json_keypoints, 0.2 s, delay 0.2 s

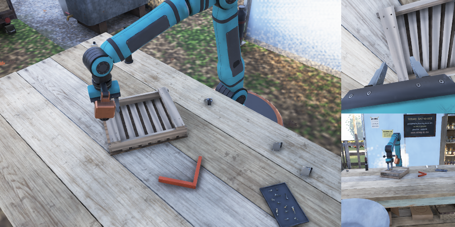R 717 -146 109, 0 0 -100, -88 48 0, 62. Base. Camera 1161 638 889, -52 -52 -68, -70 72 -1
{"arm": {"points": [717.6, -146.5, 229.3, 753.5, -165.8, 109.2, 681.1, -126.7, 109.5]}, "base": [0.0, 0.0, 0.000]}

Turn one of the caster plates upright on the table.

{"arm": {"points": [718.0, -146.1, 240.8, 753.6, -165.5, 120.6, 681.2, -126.5, 121.0]}}
